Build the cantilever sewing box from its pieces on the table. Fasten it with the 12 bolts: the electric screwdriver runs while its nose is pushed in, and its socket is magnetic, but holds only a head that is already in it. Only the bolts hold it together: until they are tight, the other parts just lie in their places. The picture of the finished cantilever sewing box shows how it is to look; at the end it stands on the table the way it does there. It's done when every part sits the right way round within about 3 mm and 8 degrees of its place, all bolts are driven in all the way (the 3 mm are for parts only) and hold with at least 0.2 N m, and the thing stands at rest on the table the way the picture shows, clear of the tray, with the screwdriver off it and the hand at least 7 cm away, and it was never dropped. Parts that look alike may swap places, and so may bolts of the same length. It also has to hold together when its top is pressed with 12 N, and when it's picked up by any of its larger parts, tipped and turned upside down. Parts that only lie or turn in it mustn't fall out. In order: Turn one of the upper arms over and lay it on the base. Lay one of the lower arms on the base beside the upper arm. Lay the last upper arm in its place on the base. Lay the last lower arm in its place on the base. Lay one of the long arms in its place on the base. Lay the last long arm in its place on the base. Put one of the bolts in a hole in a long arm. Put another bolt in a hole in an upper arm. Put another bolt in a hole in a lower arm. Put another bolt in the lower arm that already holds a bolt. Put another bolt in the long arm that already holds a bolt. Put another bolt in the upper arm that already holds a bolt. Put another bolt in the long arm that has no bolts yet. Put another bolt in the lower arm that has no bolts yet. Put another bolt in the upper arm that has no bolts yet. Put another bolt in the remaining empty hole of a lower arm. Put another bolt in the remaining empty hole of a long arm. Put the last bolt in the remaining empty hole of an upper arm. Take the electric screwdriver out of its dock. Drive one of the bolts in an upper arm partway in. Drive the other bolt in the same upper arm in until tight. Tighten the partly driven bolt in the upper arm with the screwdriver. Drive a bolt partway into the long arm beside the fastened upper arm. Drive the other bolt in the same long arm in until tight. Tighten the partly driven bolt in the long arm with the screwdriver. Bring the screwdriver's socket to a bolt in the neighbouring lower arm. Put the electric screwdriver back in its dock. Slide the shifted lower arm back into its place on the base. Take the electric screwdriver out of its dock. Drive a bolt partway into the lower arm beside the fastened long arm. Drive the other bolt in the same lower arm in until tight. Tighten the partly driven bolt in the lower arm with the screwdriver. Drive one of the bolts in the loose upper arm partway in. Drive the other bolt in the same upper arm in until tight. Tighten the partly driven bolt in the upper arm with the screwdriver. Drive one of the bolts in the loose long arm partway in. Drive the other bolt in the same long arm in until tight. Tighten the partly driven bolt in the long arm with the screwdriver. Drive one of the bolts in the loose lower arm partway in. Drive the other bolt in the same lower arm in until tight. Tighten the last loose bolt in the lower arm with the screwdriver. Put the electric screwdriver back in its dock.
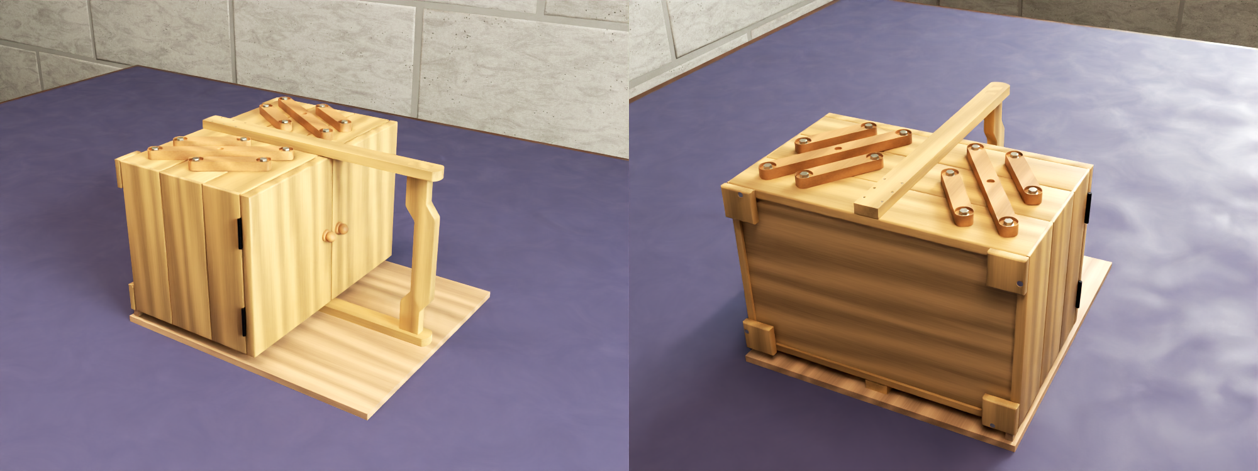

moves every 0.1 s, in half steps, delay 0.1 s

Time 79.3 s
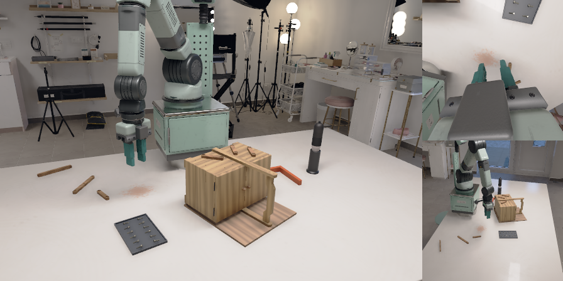C520 R437605472500600499438500421034e444469498

R443570537500514500500
R465564526500508502500
R485558514
R497538503
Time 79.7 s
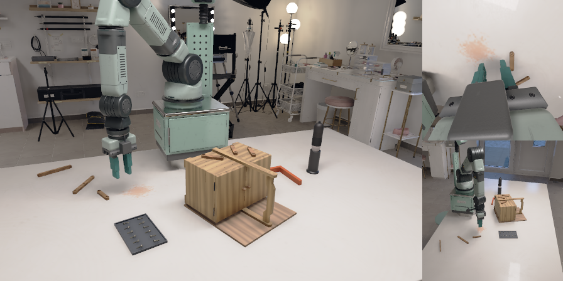C520 R425620480500600500430500428034e431481491

R498522500
hold
R500502498
hold
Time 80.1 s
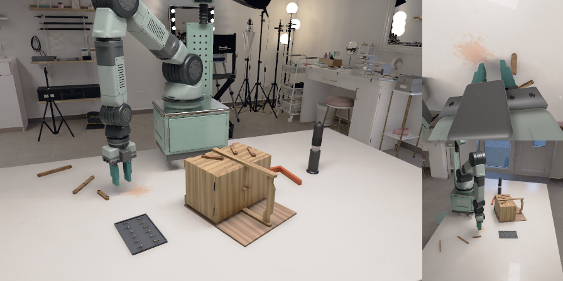C520 R424626481500600500430500428034e429486487

R500500500500502500500
hold
hold
hold
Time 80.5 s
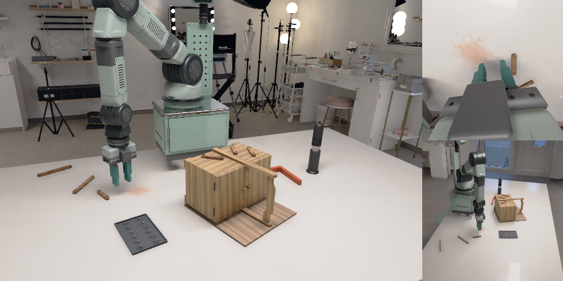C520 R424626481500600500430500429034e429486487

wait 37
R498500498
R491500496
R478500493
R456500485
R440504479500502500500
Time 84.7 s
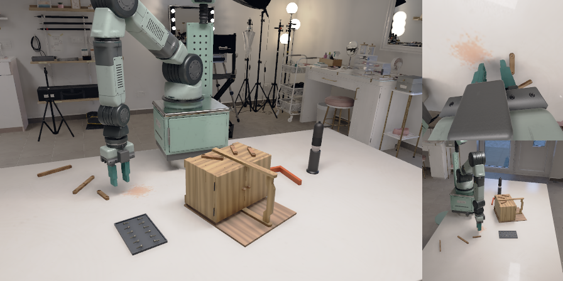C520 R422626480500600500430499429034e428486488

R442514480
R454528486
R474540494
R489540498
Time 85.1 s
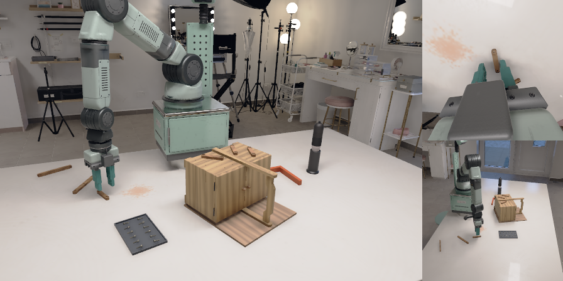C520 R411629476500600500429500429034e420490491

R498528500
R500516500
hold
R498502500
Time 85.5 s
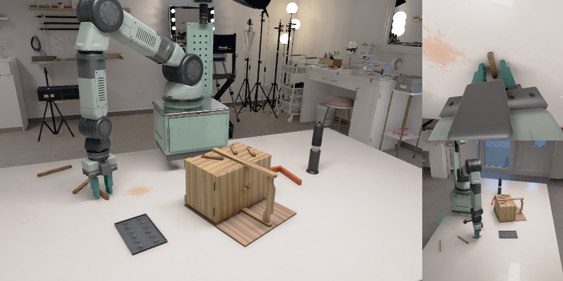C520 R409635476500600500429500429034e417496488

hold
R500500500
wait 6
R500500500500500500472
hold
hold
hold
hold
